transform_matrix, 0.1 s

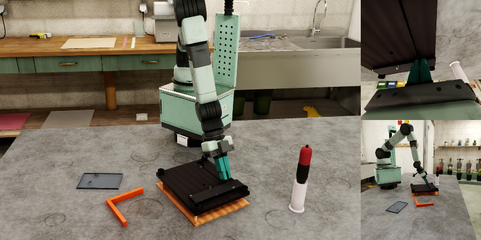R 291 340 83, 15 44 -88, -94 35 2, 6. Camera 1141 840 712, -71 -58 -40, -63 78 0
matrix: -0.314 -0.938 0.149 0.291 -0.827 0.348 0.443 0.340 -0.467 0.016 -0.884 0.083; gripper: 0.006

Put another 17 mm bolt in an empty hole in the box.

matrix: -0.317 -0.935 0.162 0.291 -0.827 0.356 0.435 0.341 -0.464 0.004 -0.886 0.083; gripper: 0.000
